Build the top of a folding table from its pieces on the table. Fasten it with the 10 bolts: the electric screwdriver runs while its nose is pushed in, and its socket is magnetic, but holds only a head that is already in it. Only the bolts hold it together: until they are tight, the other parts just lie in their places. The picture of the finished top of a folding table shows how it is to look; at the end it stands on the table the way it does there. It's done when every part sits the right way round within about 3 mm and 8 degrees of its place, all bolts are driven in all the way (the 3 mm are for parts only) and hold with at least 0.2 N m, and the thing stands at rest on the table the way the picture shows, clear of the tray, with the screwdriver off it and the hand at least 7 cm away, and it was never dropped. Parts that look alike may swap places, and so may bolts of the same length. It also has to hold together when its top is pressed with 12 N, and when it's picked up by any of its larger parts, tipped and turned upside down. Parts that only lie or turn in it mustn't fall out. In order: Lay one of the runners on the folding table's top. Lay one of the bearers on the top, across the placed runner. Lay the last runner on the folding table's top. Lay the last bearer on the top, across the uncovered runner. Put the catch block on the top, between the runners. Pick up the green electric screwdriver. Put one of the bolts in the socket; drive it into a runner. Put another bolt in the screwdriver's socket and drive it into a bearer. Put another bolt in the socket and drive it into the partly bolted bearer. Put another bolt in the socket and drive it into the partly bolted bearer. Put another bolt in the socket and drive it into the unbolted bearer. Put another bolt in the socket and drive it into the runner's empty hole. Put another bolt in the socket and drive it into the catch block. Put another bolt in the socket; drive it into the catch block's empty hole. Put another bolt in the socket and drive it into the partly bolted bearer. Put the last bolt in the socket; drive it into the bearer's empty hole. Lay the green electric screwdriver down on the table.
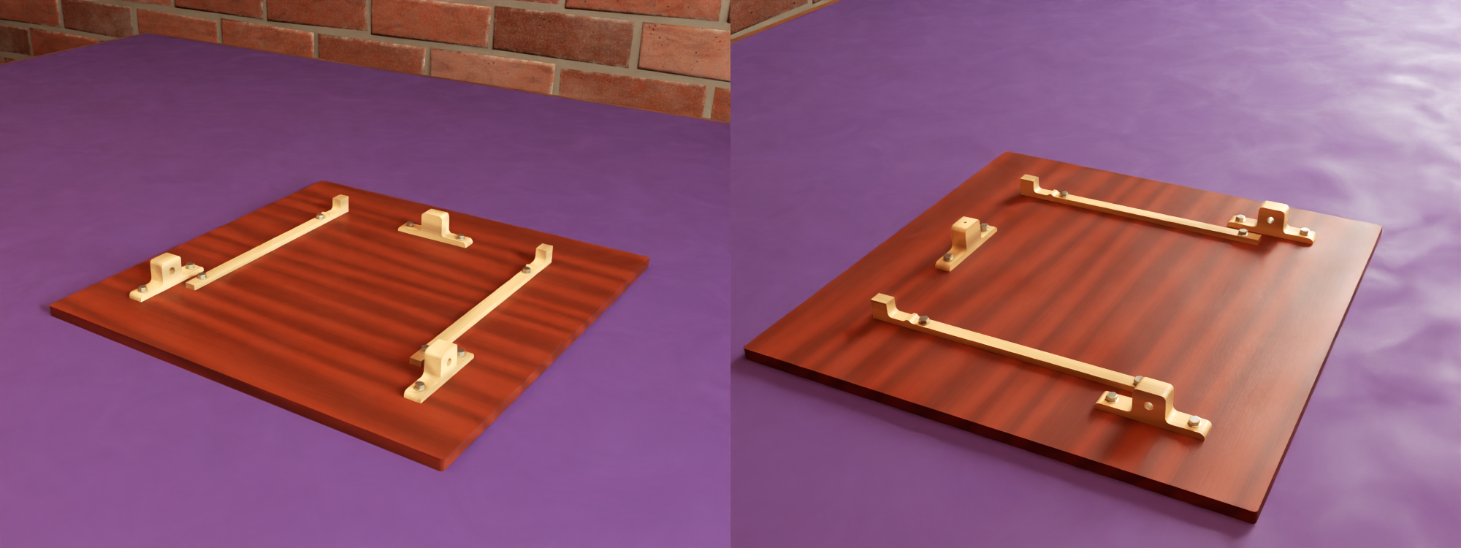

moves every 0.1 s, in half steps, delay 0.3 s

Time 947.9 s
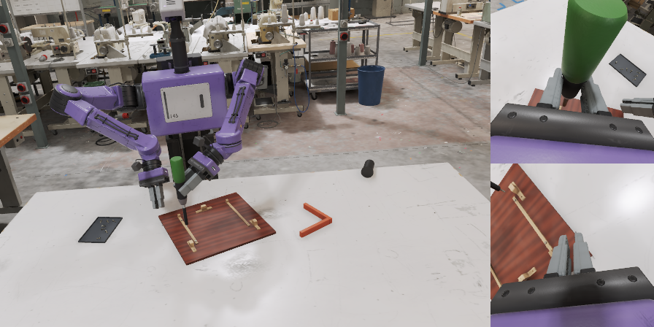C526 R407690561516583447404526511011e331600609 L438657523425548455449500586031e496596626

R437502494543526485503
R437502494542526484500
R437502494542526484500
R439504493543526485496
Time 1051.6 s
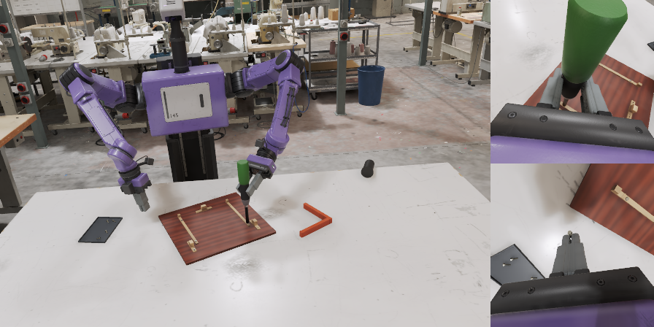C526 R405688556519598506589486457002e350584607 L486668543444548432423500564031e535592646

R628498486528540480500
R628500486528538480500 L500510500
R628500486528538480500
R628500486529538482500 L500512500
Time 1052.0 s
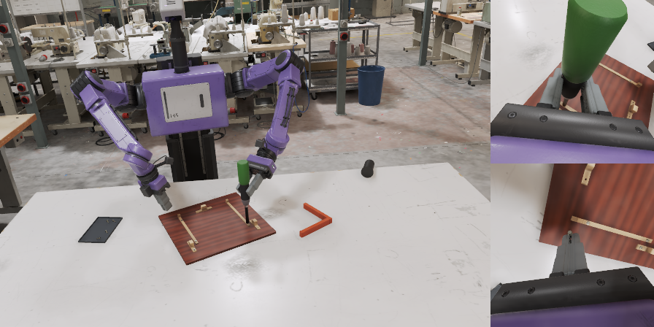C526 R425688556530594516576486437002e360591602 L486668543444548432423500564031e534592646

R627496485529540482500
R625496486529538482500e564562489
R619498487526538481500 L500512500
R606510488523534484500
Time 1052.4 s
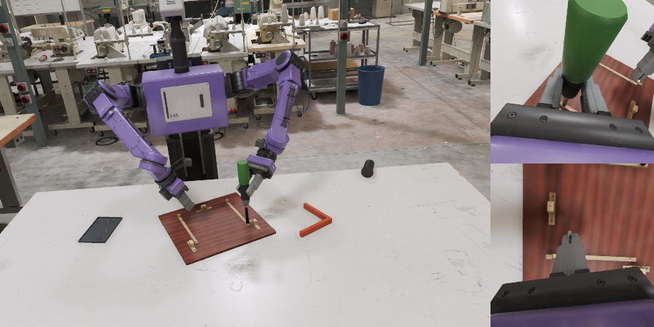C526 R444688554543588523561491421002e371600599 L486668543444548432423500564031e535592646

R587524488518528487500
R559542492514520492500
R532556494
R511556495
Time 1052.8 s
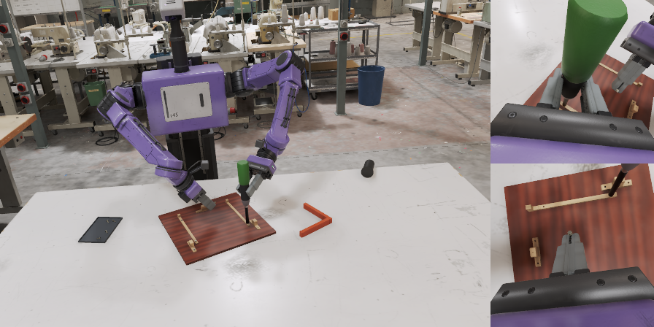C526 R462689553554580526545498411002e380609598 L486668543444547432423500564031e535593646

R504548495
R500536496
R500528496
R500520496
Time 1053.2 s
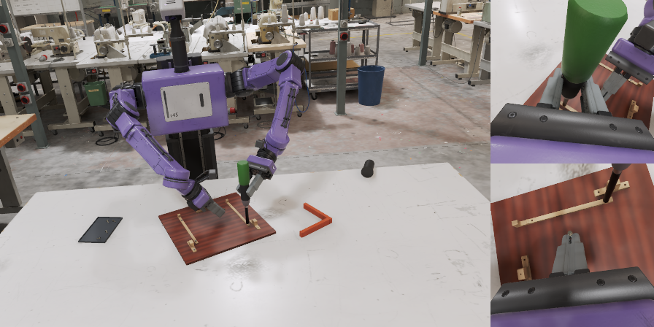C526 R466697553557578526540501408002e384617598 L486668543444547432423500564031e535593646

hold
hold
hold
hold
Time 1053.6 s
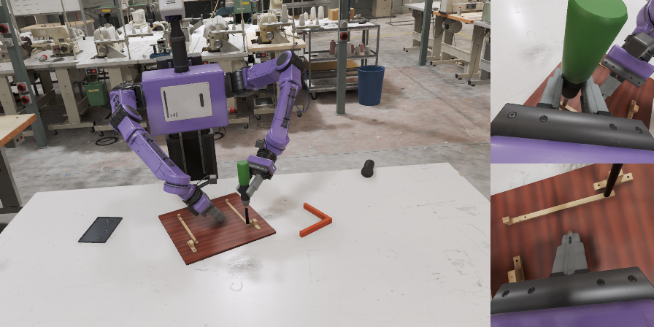C526 R466700552558578525540500408002e385620599 L486668543444547432423501563031e535593646

hold
hold
hold
hold
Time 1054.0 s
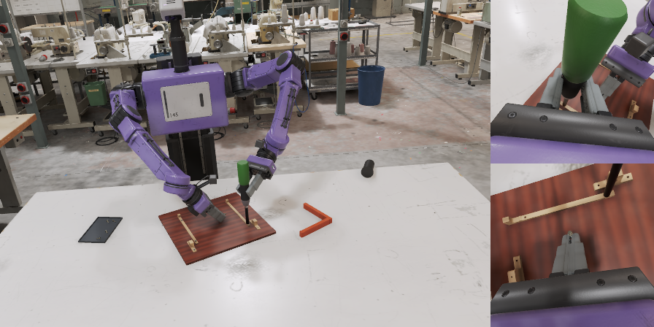C526 R466700552558578525540500408002e385620599 L486668543444547432423501564031e535593646

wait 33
L501506497502498499500
L501500497502494499500
L501488497
L502474499
R499498498 L502456499501498502500
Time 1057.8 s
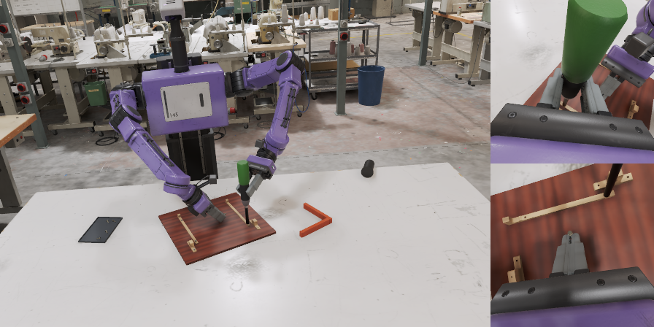C526 R466700552558578525540500408002e385620599 L485668543445547431422501563031e535593646

R498486501 L500436500
R498474501 L498436501
R498464501 L500444500
R498470501 L501460502
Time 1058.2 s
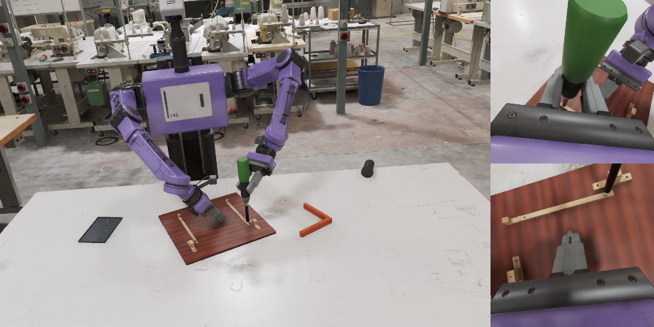C526 R466700552557578525540500408002e385619599 L486663543446548431421500561031e534588648

R501482502
R500492500
L500496500
hold
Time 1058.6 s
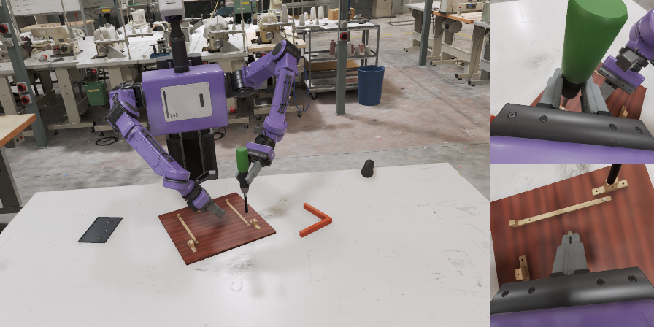C526 R466695552557578525540500408002e384615598 L486656543446548431421500561031e532583650

hold
hold
hold
hold
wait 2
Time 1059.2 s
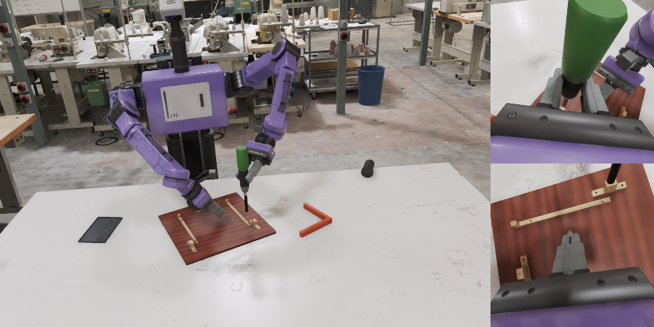C526 R466695552557578525540500408002e384615598 L486655543446548431421500561031e532582650

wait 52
R498496501 L498496501
R494482501501500497500 L494484501
R485466502501498494500 L484470505
R455458507507492484500 L458460512500502500500
R422458511511486476500 L428458521500504500500
R396464515517482466500e387516488 L402456528
R383468516521478461500 L384456532499506498500
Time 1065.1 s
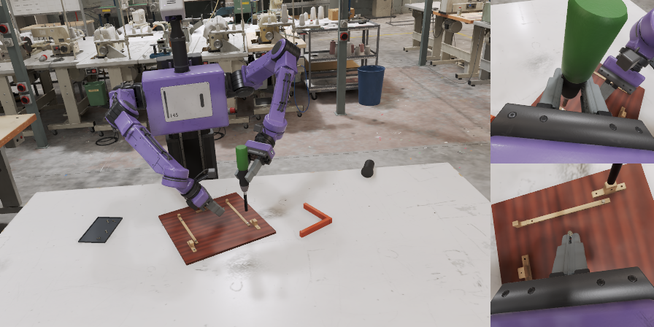C526 R465692552558577526540500409002e381613598 L485653543446548431421500561031e531580650

R387472516521478461500 L376456535498506501500
R398474514518480465500 L372458537498506501500
R420480512514484473500 L375458538498506501500e500504488
R443486510511488479500 L378456538498506501500e497508483
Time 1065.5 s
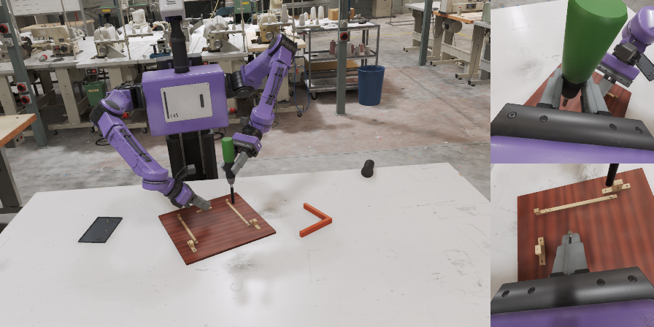C526 R448686554568562539550500413002e364615596 L468646547445548432423500563031e527577652

R465492508 L383458535498506501500e492508479
L390464531498506501500e487514475
L410488525
L434510520500504500500
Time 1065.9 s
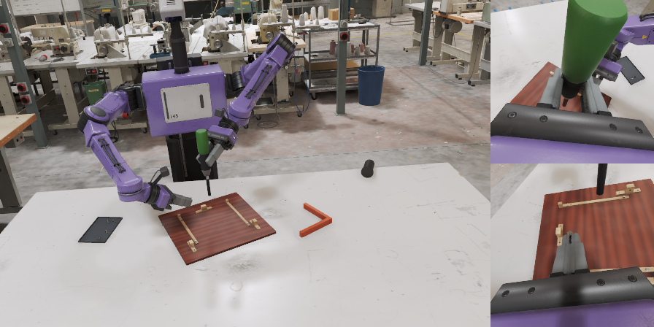C526 R438684556572550548556499417002e356619597 L448640553443548434425500566031e527578650

L461528513
L483530506
L492522503
hold
